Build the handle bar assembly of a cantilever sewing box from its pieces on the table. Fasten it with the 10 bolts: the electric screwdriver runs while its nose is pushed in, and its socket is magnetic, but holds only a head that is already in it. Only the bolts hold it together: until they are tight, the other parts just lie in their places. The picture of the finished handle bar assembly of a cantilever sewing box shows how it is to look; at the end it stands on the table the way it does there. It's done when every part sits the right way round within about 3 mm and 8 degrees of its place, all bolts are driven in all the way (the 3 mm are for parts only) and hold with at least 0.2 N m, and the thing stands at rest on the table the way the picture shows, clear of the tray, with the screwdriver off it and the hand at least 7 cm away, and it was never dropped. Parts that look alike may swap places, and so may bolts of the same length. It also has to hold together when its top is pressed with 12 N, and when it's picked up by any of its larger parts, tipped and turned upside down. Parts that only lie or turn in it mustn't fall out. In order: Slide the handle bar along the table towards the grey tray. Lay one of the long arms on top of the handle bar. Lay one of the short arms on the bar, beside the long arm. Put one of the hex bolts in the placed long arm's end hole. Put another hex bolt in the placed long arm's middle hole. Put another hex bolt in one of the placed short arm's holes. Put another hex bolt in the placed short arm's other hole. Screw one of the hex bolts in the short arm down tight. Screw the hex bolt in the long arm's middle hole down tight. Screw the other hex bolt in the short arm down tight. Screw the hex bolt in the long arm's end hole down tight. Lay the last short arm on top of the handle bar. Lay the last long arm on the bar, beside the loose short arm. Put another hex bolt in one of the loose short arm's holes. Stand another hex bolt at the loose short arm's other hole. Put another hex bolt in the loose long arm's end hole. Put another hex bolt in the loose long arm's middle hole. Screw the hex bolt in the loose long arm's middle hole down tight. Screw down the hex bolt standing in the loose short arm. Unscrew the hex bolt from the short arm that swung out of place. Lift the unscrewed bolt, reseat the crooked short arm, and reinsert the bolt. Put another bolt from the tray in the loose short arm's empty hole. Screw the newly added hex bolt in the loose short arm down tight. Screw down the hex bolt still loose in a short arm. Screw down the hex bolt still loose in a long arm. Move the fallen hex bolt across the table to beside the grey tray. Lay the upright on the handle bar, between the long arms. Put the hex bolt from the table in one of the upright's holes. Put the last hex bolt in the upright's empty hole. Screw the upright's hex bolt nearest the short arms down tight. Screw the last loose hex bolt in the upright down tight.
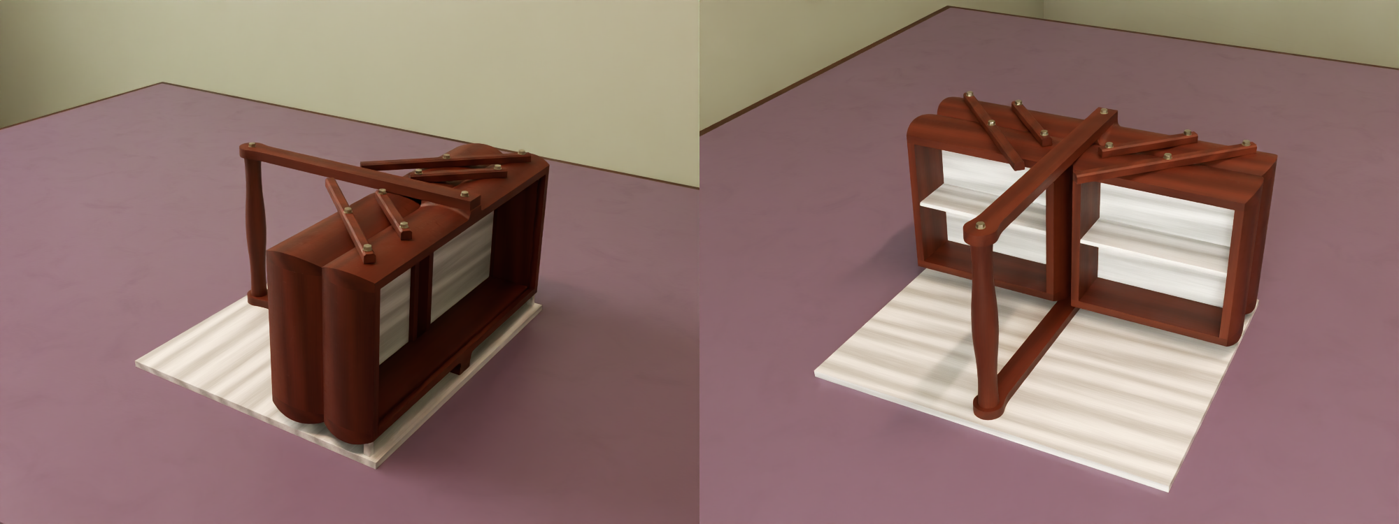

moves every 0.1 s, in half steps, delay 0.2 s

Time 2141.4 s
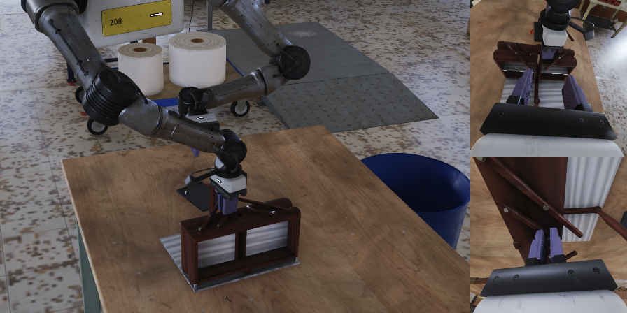C527 R504748657498600504428496569010e437658633 L490723692534538414407499463054e548686766

R500500500500380500500
R501500498500380500500
R500500500500382500500e510486501
R498500499500382500500
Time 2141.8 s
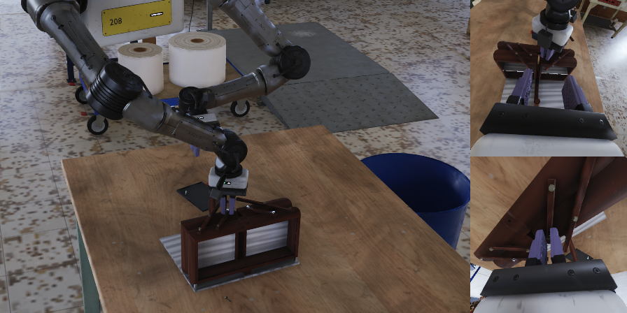C527 R502748656496600500403496475010e439655633 L490723692534538414407500463054e548686766

R500498500500382500500
R499500502500380500500e510486501
R500500503500380500490
R501500498500382500500
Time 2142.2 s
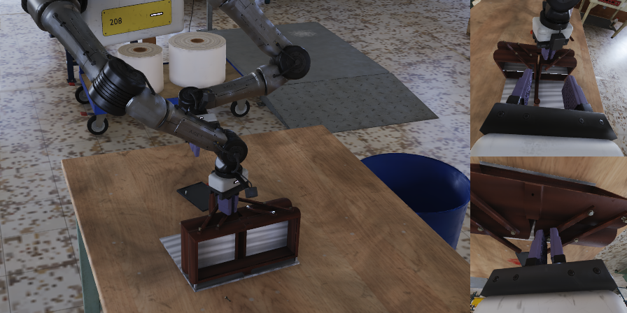C527 R502748654497600497448496414010e442652634 L490723692534538414407499463054e548686766

R501500498500390500500e507490501
R498500499500430500500
R500498500500474500500
hold
